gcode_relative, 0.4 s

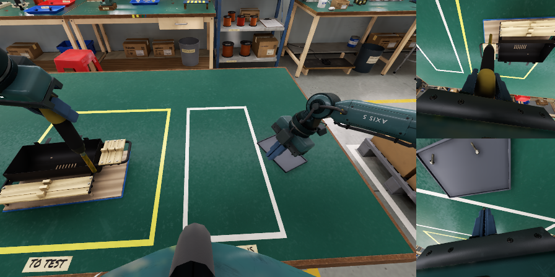R 505 -224 48, 4 40 -92, -90 -38 -21, 2. L 438 266 283, 42 -8 -90, 18 98 0, 35. Base. Camera 111 -4 530, 70 -4 -71, -6 -100 0

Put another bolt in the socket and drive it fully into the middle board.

T1 G91 G1 X-23.2 Y23.2 Z3.6 A8.3 B-18.7 C25.3 S0.0
T2 G91 G1 X-6.5 Y-67.9 Z0.5 A0.0 B0.0 C0.0 S0.1
